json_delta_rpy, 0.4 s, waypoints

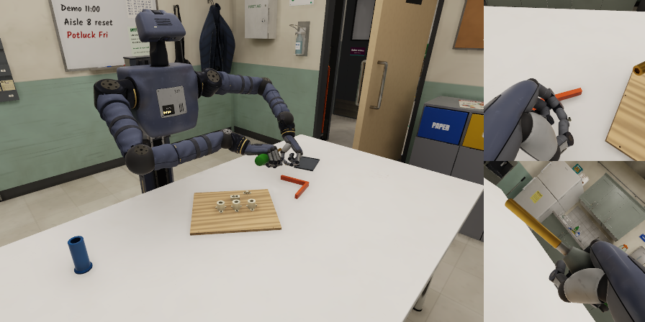R 584 131 162, 58 15 -80, 66 50 56, 0, tips 36 63 103, 19 34 72, 6 33 72, -9 28 69, -21 28 68. L 488 301 94, -1 -61 -79, -96 -20 17, 0, tips 18 -41 105, 19 -54 107, 6 -44 67, -10 -41 59, -22 -40 54. Camera 1186 -616 624, -66 63 -41, 69 73 0

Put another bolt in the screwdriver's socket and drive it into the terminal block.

{"right": {"position": {"x": -0.7, "y": -0.2, "z": 1.2}, "rotation": {"roll": -0.2, "pitch": 0.2, "yaw": 0.0}, "thumb": {"thumb_x": -1.8, "thumb_y": 2.1, "thumb_z": -0.6}, "index": {"index_x": 1.8, "index_y": 9.9, "index_z": -15.0}, "middle": {"middle_x": -1.0, "middle_y": 9.0, "middle_z": -17.0}, "ring": {"ring_x": -1.0, "ring_y": 10.9, "ring_z": -20.1}, "little": {"little_x": -0.8, "little_y": 11.2, "little_z": -20.8}}, "left": {"position": {"x": -0.3, "y": 0.0, "z": 0.2}, "thumb": {"thumb_x": 0.5, "thumb_y": -2.0, "thumb_z": -1.0}, "index": {"index_x": -0.1, "index_y": 1.3, "index_z": -1.2}, "middle": {"middle_x": 0.0, "middle_y": -0.1, "middle_z": 0.0}, "ring": {"ring_x": -0.2, "ring_y": -0.3, "ring_z": -0.2}, "little": {"little_x": 0.4, "little_y": 0.1, "little_z": -0.1}}}
